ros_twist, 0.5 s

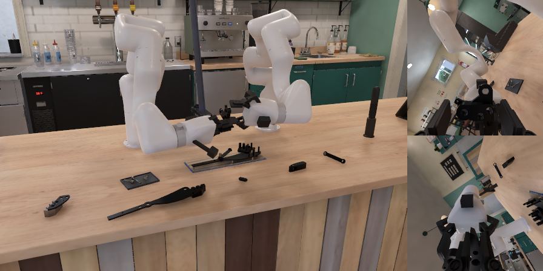R 504 -90 948, -11 99 6, -54 0 -84, 13. L 481 -48 985, -12 -99 8, -50 -1 -87, 70. Camera 1464 -474 1268, -90 29 -32, 31 95 -1

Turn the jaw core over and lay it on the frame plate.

right_twist: {linear: {x: 0.000, y: 0.000, z: 0.000}, angular: {x: 0.00, y: 0.00, z: 0.00}}
right_gripper: {position: 0.000}
left_twist: {linear: {x: -0.001, y: -0.001, z: -0.001}, angular: {x: 0.00, y: 0.00, z: 0.00}}
left_gripper: {position: 0.039}
